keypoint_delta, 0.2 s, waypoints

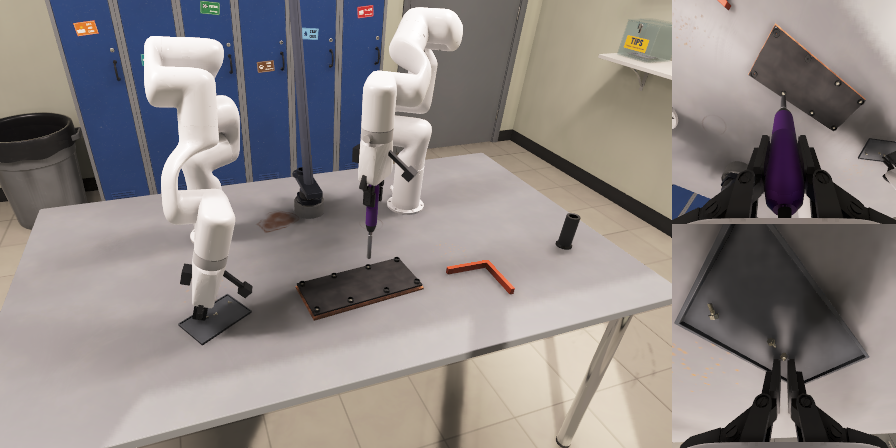R -309 783 841, -26 97 -2, 9 0 -100, 7. L 105 566 1036, 0 100 0, -53 0 -85, 30. Camera 816, 1 54 84, 100 -2 0

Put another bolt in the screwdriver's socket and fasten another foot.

R500502500499500505500500496 L500499500516500525484500475
